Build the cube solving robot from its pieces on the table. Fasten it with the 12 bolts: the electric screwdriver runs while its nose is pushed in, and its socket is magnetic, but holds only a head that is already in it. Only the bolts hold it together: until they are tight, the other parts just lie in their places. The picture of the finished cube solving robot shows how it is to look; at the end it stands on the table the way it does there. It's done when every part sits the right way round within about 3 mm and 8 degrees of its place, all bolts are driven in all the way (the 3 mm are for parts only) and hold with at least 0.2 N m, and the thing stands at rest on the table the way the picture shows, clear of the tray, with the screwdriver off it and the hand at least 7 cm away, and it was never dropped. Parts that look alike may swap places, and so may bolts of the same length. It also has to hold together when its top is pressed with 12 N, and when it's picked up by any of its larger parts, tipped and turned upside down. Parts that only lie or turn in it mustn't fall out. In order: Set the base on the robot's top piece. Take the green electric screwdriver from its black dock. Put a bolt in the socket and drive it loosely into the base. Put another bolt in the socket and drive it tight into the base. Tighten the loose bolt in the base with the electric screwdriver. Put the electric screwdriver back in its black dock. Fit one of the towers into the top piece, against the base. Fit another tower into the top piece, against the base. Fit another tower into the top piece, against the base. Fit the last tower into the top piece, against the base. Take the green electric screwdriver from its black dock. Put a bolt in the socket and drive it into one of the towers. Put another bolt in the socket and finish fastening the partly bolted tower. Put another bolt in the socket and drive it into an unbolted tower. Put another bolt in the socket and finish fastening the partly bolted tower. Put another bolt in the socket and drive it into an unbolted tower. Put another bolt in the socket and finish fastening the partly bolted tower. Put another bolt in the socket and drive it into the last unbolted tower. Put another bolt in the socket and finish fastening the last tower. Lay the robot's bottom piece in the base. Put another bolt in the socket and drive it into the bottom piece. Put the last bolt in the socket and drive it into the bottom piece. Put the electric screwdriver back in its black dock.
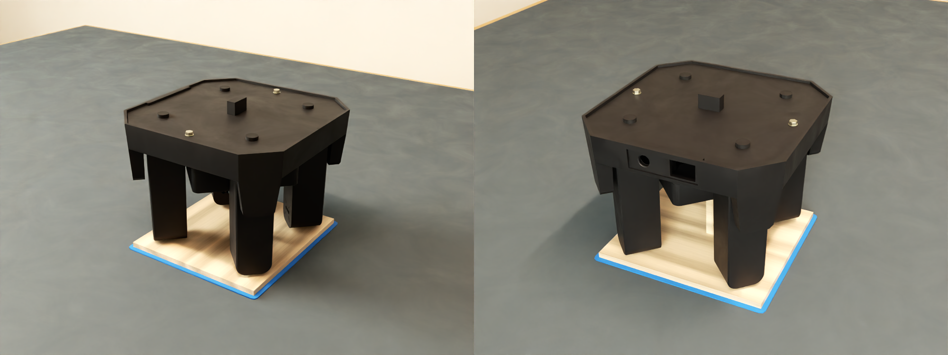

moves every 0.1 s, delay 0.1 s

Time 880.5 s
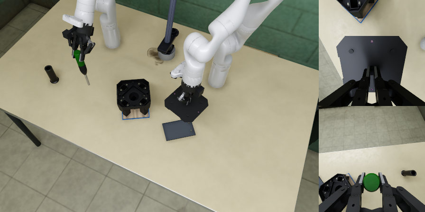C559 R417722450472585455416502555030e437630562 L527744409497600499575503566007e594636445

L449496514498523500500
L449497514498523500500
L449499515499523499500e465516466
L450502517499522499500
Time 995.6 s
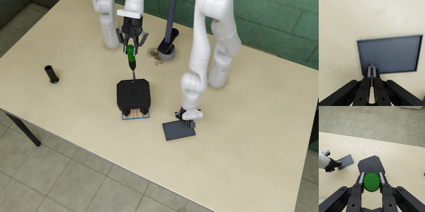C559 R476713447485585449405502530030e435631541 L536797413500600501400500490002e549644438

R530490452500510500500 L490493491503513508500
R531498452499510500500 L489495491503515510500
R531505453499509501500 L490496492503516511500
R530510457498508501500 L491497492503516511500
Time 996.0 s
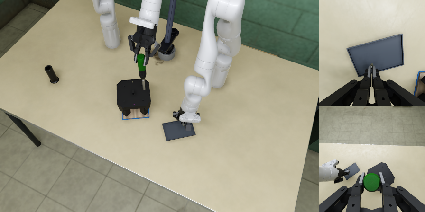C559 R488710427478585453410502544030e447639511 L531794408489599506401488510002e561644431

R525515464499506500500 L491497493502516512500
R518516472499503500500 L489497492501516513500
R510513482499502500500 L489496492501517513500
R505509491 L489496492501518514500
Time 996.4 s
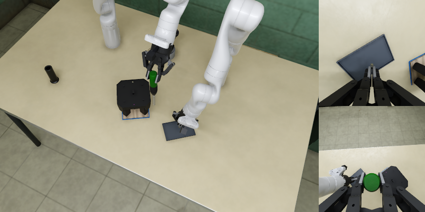C559 R498716413474585454414501551030e458648498 L527793405474596513410472533002e574647421

R501503497 L489495493500518515500
L488495493499518516500
R499499500 L487495493498518517500
L486495493497519518500
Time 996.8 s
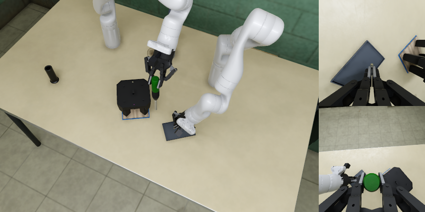C559 R498718411474585454414502551030e458648497 L522790402459589520430455556002e589654411

L485495492495519520500
L485494492495519521500
L484494493494519522500
L483493494492518523500
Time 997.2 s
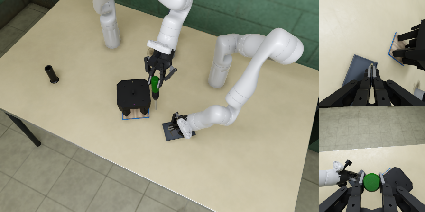C559 R498718412474585454414502551030e458648497 L516788399443577528464445576002e607668401

L482493495491517524500
L482493496490517525500
L482493498489516525500
L483492500488514525500
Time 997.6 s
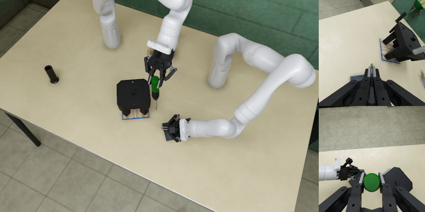C559 R498718412474585454414502551030e458648497 L508785397427558536505452588002e623690392

L485491503487513526500
L488490508487511526500
L493490515487509525500
L497489521488507522500
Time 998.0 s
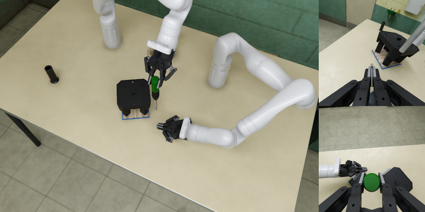C559 R498718412474585454414502551030e458648497 L502781399416536541535478591002e635716389

L501490524491505517500
L502491523494503511500
L502492519497502505500
L501494514499501502500
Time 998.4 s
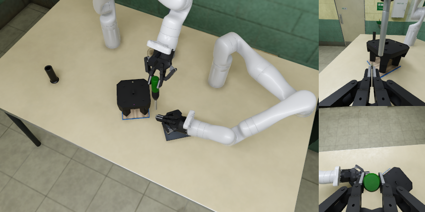C559 R498718412474585454414502551030e458649497 L503776408413522543544499590002e643728392

L499496507
L498498503
L498498501
L499499501
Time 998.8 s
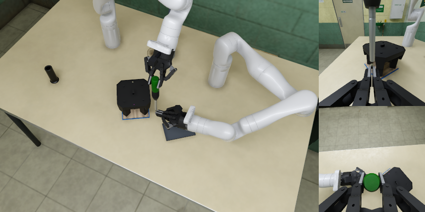C559 R498718412474585454414501551030e458649497 L502775411413522543544499590002e643728392

hold
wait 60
L500499500
hold
L500498500
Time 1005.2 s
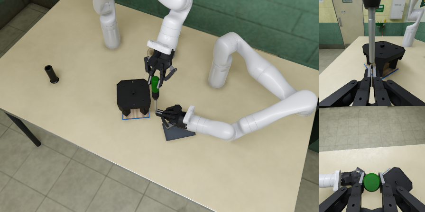C559 R498718412474585454414501551030e458649497 L502775411413522543544499590002e643728392

L500497500
L500497500
L500497501
L500497501
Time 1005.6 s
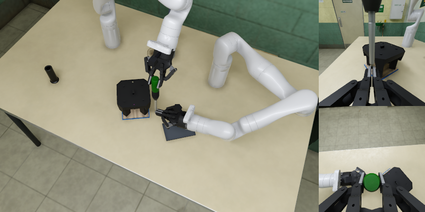C559 R498718412474585454414501551030e458649497 L502774411413522543544499590002e643727392

L500497500
L500498499
L500498500
hold
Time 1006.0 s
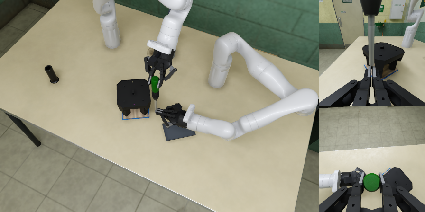C559 R498718411474585454414502551030e458648497 L502773411413522543544499590002e643726392

hold
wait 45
R500500501500501500500
R500500502500503500500
R500499502500504500500
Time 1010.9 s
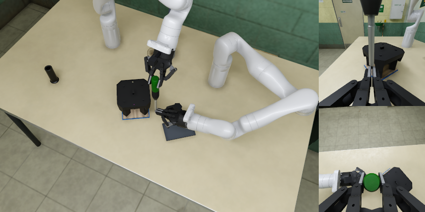C559 R498717412473585454415502552030e459649497 L502772412413522543544499590002e643726392

hold
R500499500500497500500
R501499499500491500500 L500500499
R500499499500487499500
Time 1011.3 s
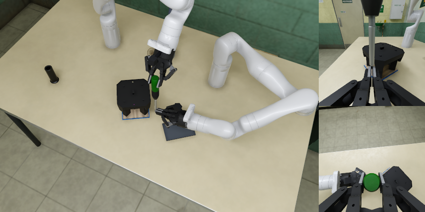C559 R498717412473584453414501552030e458648498 L502772412413522543544499590002e643726392

R500498499500485499500
R501497500500486500500
R501498500500489500500
hold
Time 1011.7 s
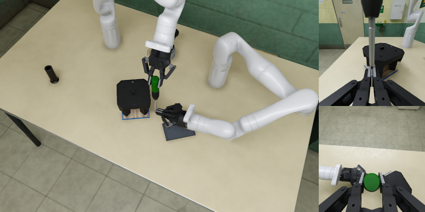C559 R499718412483585449406501533030e450644501 L502772411412521543544499590002e643726392

hold
hold
hold
Re503497506
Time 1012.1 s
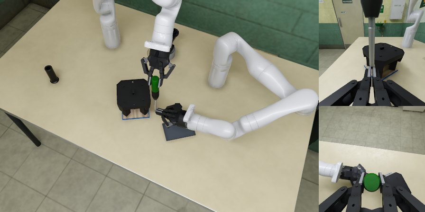C559 R499718412485585449405501531030e450644502 L502772411413521543544499590002e643726392

hold
hold
hold
hold
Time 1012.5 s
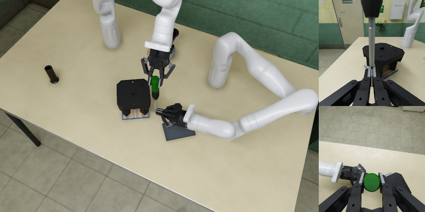C559 R499718412485585449405501531030e451644503 L502772411412521543544499590002e643726392

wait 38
L499501500500500499514
L499501500500500499504
hold
hold
